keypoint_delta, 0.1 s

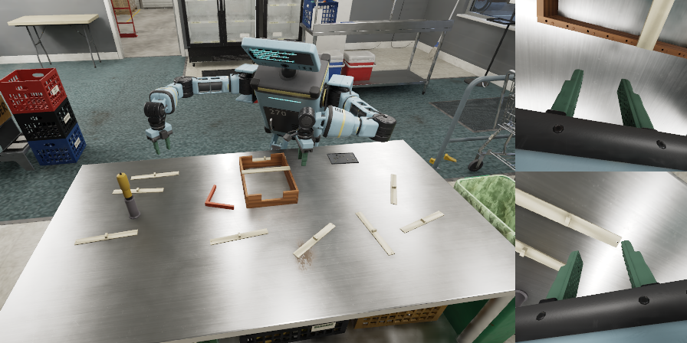R -460 781 1232, -1 100 0, 66 0 75, 49. L 199 758 1107, 0 100 0, -15 0 99, 44. Base. Camera 1681, 0 60 80, 100 0 0

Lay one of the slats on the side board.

R472507483491500523505501478 L544494487501501499501501499 B500500500
